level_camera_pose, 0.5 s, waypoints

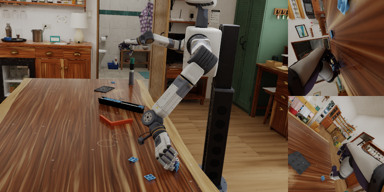R -136 305 2188, -44 88 18, -89 -46 4, 26, tips 16 19 106, 17 76 107, 6 44 74, -10 40 66, -21 39 60. L 155 561 996, 74 60 -30, 38 0 93, 0, tips 18 -37 106, 19 -57 107, 7 -45 66, -10 -42 59, -22 -41 53. Base. Camera 574, 1 28 96, 100 -5 0
R466576797456588518411454504026t500500500i500500500m500500500r500500500l500500500 L539640499574560470538500593000t500500500i500500500m500500500r500500500l500500500 B500500500

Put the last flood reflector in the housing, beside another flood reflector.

Rt500501500m500500499r500501500 L538641499t501496498i501503499l501500499
